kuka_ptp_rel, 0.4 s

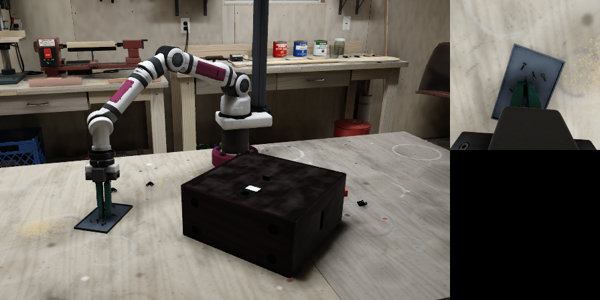R joints 59 63 65 -5 53 -64, 310 -457 17, 17 -5 -99, -26 -97 0, 6. Camera 1333 -389 553, -91 24 -34, 26 97 0

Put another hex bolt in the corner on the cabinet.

PTP_REL {A1 -0.01, A2 -2.75, A3 0.03, A4 -1.09, A5 3.44, A6 -0.07}
GRIP(0.1)
